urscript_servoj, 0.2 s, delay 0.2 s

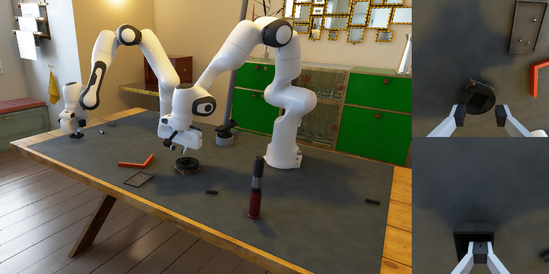R joints -41 27 2 130 -2 22 -146, 472 -691 46, 0 0 -100, -94 -33 0, 0. L joints 16 15 21 135 1 27 41, 475 39 133, 0 -12 -99, 12 -98 12, 40. Camera 1394 771 633, -79 -51 -35, -55 83 3
servoj([-0.7169, 0.4783, 0.0334, 2.2737, -0.0399, 0.3913, -2.5547]) # right
rq_move(255) # right
servoj([0.2709, 0.2586, 0.3637, 2.3641, 0.0197, 0.4669, 0.7226]) # left
rq_move(127) # left

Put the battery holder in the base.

servoj([-0.6420, 0.2690, 0.0578, 2.4358, -0.0402, 0.4368, -2.4248]) # right
servoj([-0.2278, 0.2264, 0.8438, 2.4660, 0.8103, 0.3414, -0.0751]) # left
